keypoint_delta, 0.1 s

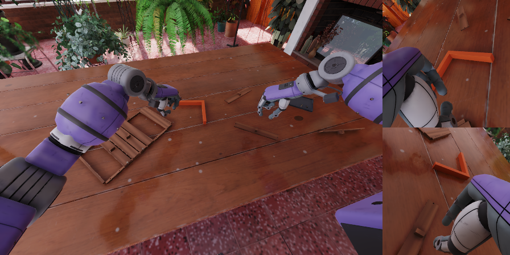R 277 395 394, 0 100 0, -91 0 42, 10, tips 15 29 125, 15 64 126, 6 44 74, -10 40 66. L -75 400 415, 4 100 5, -61 6 -79, 4, tips 17 -33 106, 18 -61 108, 6 -43 74, -10 -40 66. Base. Head -17 50. Camera 478, 0 77 64, 100 0 0

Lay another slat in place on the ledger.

R497523493504500498496500502t500500500i500500500m500500499r500500500 L500500500497501496503500504t500500500i499500499m500500500r500500500 B500500500 E501500
